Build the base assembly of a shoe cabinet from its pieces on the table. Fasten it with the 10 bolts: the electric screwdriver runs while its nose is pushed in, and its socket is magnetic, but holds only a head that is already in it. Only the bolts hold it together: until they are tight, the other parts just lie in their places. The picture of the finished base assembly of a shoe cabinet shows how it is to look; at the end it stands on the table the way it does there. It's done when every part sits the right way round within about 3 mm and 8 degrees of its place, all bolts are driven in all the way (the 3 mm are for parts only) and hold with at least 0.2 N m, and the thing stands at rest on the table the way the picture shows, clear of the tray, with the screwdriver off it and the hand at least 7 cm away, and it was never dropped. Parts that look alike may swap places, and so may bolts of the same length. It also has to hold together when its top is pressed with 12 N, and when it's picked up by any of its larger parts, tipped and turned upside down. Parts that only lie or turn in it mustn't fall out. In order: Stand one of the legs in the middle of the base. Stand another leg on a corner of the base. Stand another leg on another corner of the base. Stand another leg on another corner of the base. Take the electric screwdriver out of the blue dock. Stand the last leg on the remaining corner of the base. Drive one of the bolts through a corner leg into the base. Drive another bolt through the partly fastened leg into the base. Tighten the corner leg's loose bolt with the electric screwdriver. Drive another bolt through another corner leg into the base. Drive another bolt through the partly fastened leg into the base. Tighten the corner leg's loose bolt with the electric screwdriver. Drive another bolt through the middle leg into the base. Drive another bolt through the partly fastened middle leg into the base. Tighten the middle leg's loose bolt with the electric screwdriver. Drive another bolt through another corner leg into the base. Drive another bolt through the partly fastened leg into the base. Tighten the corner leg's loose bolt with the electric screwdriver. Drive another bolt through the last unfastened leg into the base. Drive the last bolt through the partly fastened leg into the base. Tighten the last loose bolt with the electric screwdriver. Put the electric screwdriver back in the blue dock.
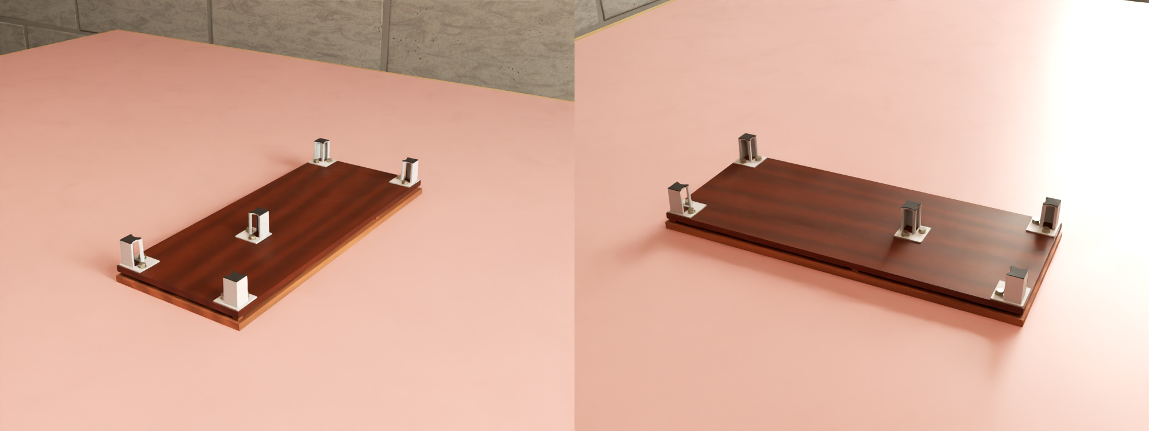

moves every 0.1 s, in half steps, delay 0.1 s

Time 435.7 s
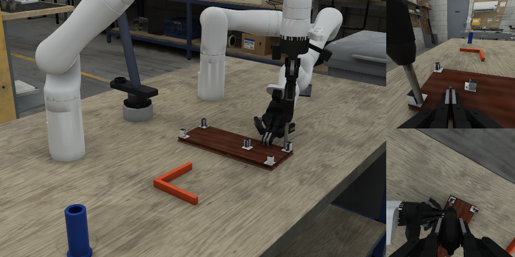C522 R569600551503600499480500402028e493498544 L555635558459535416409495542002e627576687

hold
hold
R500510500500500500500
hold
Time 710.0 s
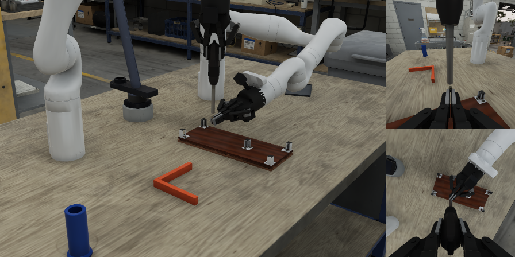C522 R519578560502600503595500469028e447471537 L519621564420527446443497582002e627583671

R498510501
R500506500
hold
R499500498
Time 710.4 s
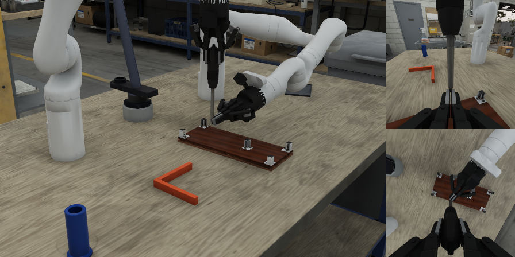C522 R519580560502600503595499470028e447471537 L519622564420527446443496582002e627583670

L500498500
R502500499
hold
R501500502
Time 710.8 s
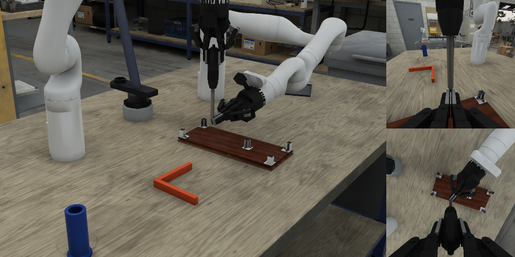C522 R519580560501600504595500469028e447471536 L519621564420527446443496582002e627582670

R500500503
R498500504
R496500501
R496500498
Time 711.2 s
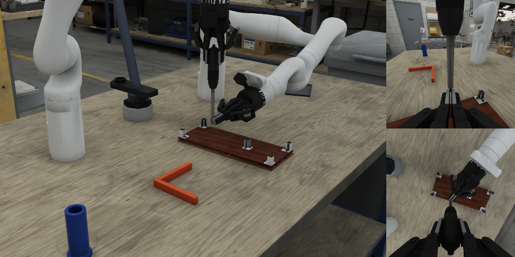C522 R519580560502600503595499470028e447471537 L519621564420527446443496582002e627583670

R499500496
R505500496
hold
R500502500
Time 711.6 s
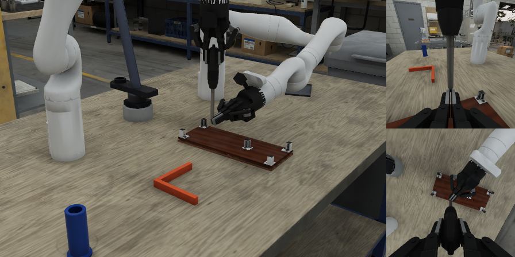C522 R519580560501600504595500470028e447471536 L519621564420527446443497582002e627582670

hold
hold
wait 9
R500500500
R501498502500504500500
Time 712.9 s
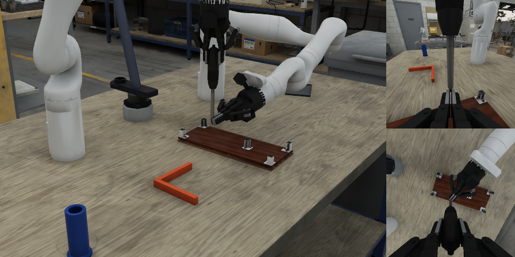C522 R519580560502600504595500469028e447471536 L519621564420527446443496582002e627582670

R501498502500518500500
R501500502500530500500
R500500500500536500500
R500500500500536500500
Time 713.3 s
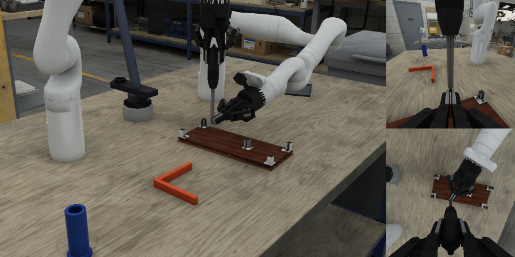C522 R519580560502600503588500452028e447471538 L519621564420527446443497582002e627583670

R500500500500536500500
R501500502499534498500
R500502500500526500500
R500504500500512500500
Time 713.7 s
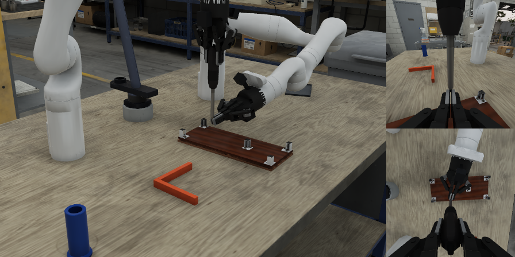C522 R519580560503600502574500433028e447471539 L519621564420527446443496582002e627582670

hold
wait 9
R500502500
R500500500
R500498500500506500500
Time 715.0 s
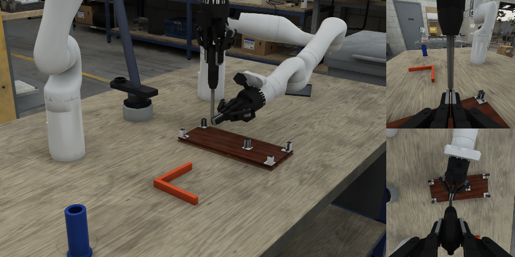C522 R519580560503600502573500432028e447471539 L519622564420527446443496582002e627582670

R500498500500520500500
R502500499500530500500
R503500500500534500500
R501500502500536500500
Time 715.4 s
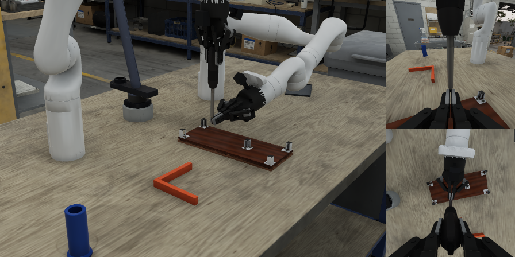C522 R519579560503600502561500421028e447471540 L519621564420527446443497582002e627583670

R501500502499536498500
R500500500499536498500
R500500500502536499500
R500500500502534499500
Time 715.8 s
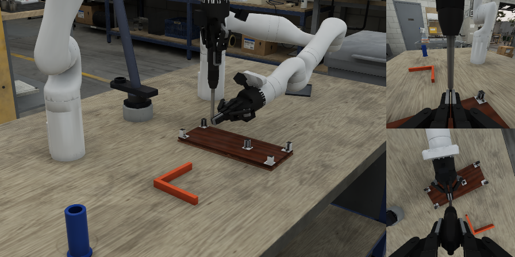C522 R518580560503600501538500408028e446471541 L519621564420527446443497582002e627583670

R501500502500526500500
R501500502500514500500
hold
R500500500
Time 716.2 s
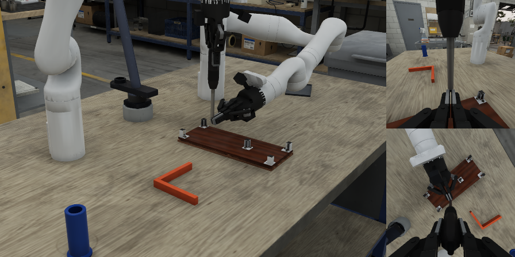C522 R518580560503600500523500403028e447471542 L519621564420527446443496582002e627583670

hold
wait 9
R500500500500506500500
R500500500500520500500
R500500500500532500500
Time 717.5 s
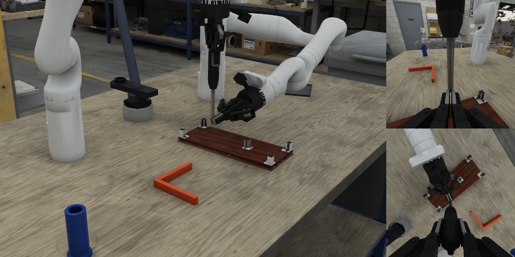C522 R518580560503600500520500402028e447471542 L519621564420527446443497582002e627583670

R500500500499536498500
R500500500499536498500
R502500499502536499500
R502500499502536499500
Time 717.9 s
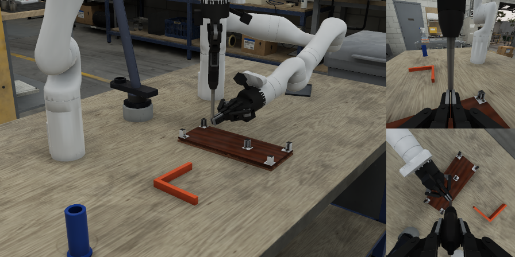C522 R518580560503600499494499400028e446471543 L519621564420527446443496582002e627583670

R501500502500536500500
R501500502499536498500
R502502499500526500500
R500502500502512499500
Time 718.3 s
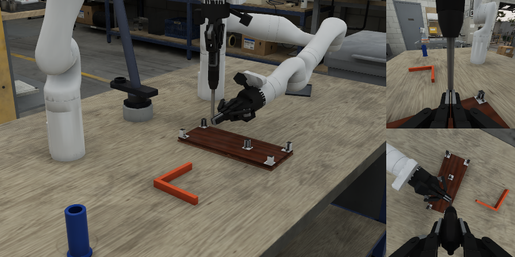C522 R518580560503600498468499405028e447471544 L519621564420527446443497582002e627583670

R500504500
hold
hold
hold
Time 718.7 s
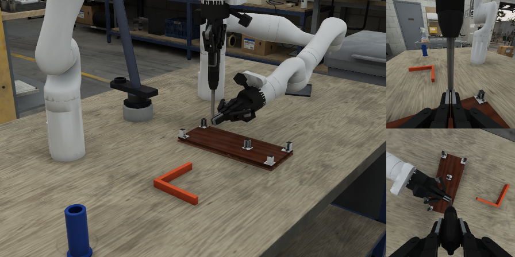C522 R518580560503600498465499406028e446471544 L519622564420527446443497582002e627582670

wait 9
L500498500500500500514
L500498500500500500504
hold
hold
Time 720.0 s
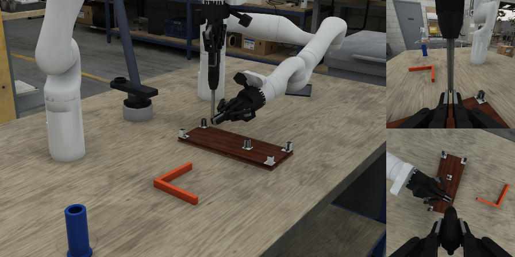C522 R518581560503600499465500406028e447471544 L519621564420527446443497582010e627582670

L500502500
hold
hold
L504502502
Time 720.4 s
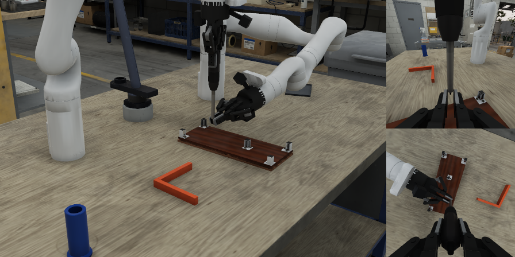C522 R518581560503600499465500406028e446471544 L519621564420527446443497582010e627582670

L508502507
R502498499 L519500513
R506498495 L529498526504500499504
R516498487 L541496544512498498500
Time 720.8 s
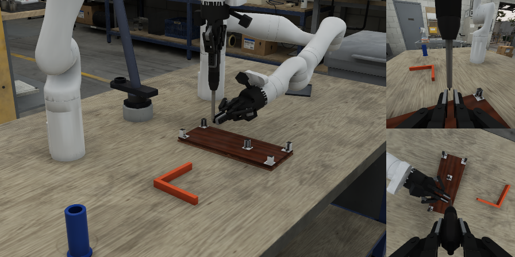C522 R519581560503600499465500406028e447471544 L523621567421528446443496582010e627581675

R527498476 L546494563520496499500
R542498463 L553492578527492499500
R555502453 L556492588533490496500
R561506445 L555494597536488494500
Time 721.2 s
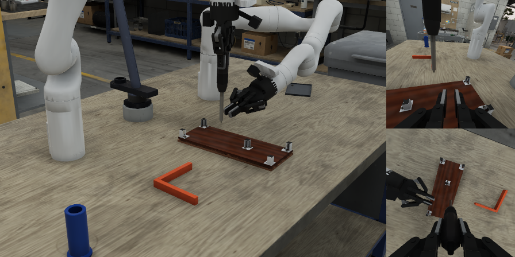C522 R527581553503600499465500406028e453473542 L533620582424539448438482576014e626562692

R563510441 L552496599537488495500
R566516442 L554496598537486495500
R564522443 L556498598536486494503
R561528445 L555498600536484494503
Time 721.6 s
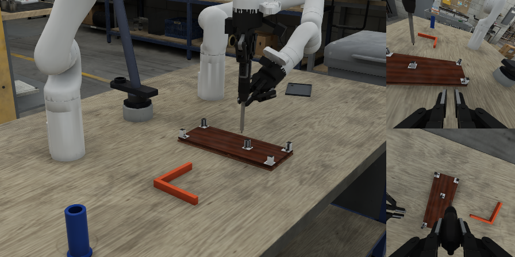C522 R540584540503600499465500406028e466479537 L545618603431555452430466562014e616536708

R557530449 L556500598536482494503
R547532457 L555502600536482494494
R535530467 L555504600535482492500
R525526480 L554504598534480491500
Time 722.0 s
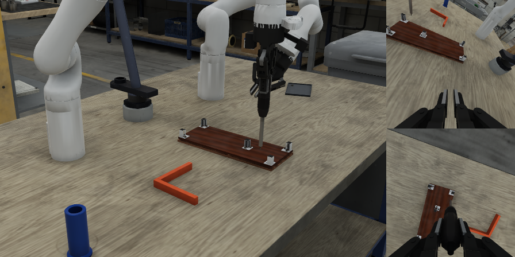C522 R551591531503600499465500406028e476485533 L556619623440569459420456542011e600514718

R514522489 L555506597534478491500
R506518495 L556506598532476489500
R502512499 L559508599532476489500
R500508500 L558510600530476489500
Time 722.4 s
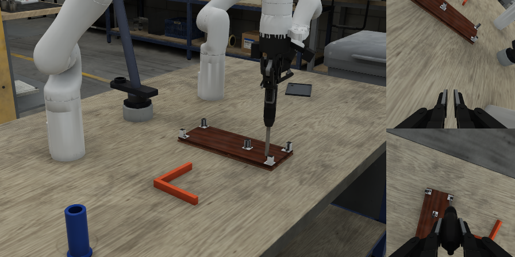C522 R553595529503600499465500406028e478487532 L568620644452582467412455516012e583499721

R500506500 L556510598528474487500
L556510598528474487500
R500500500 L558510597527474486500
R500500500 L558512597527472486500
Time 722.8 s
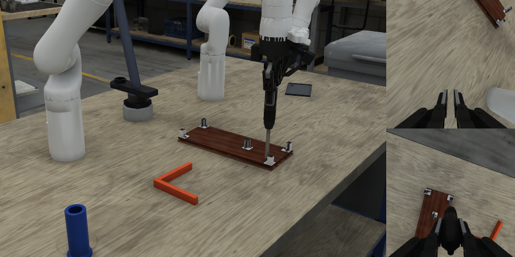C522 R553597529503600499465500406028e479487532 L580623664465591476408462490012e571490720

L558512600526472484500
L558514600525472483500
L556516598523470481500
L558518597522470480500
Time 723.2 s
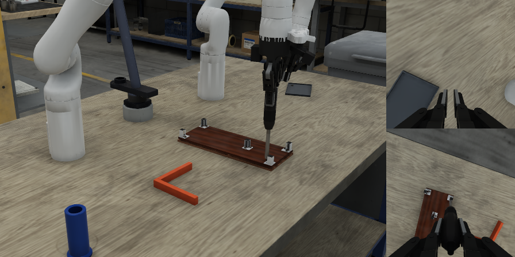C522 R553597529503600499465500406028e479487532 L592626685480597486409477465012e565485717

L557518596521472481500
L552520587517474483500
L544524570514478486500
L529530546511486488500
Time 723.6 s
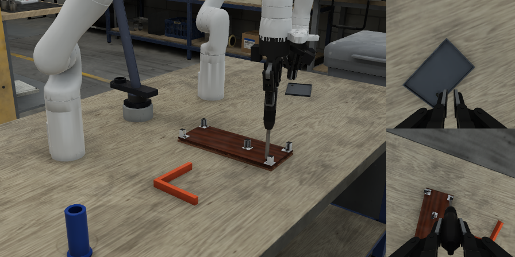C522 R553597529503600499465500406028e479487532 L603631703493600496416492446012e566485717

L519528526508492491500
L509524511
L504516502
hold
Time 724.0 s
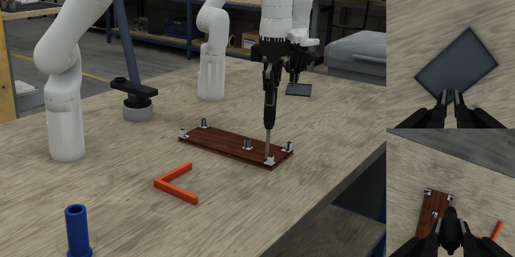C522 R553597529503600499465500406028e479487532 L605636707497600499418497442012e570487716

hold
hold
hold
hold
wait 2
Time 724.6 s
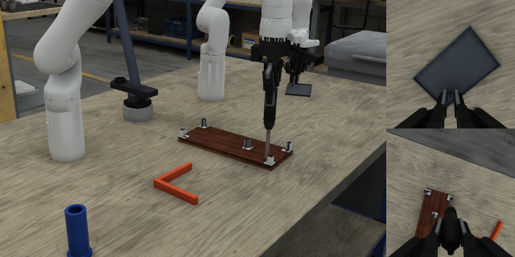C522 R553597529503600499465500406028e479487532 L605636706497600499418497442012e570487716

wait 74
R500502500 L500504500
R502502499 L500508500
R502504499 L500510500
L500510500
L500512500
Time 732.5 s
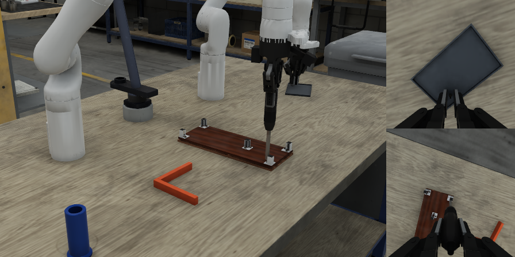C522 R553598529503600499465500406028e479488531 L605638706497600499418497442012e571488716

R498500501 L500510500
L500508500
R500500500 L500506500
R502500499
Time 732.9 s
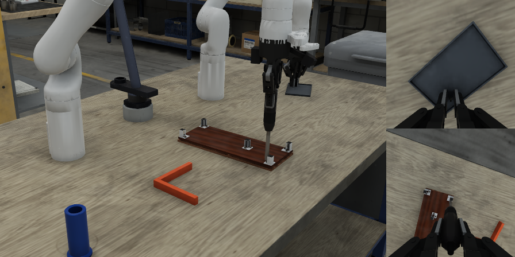C522 R553598529503600499465500406028e479488531 L605640706497600499418497443011e573489716

R500502500
hold
R498502501
R500500500
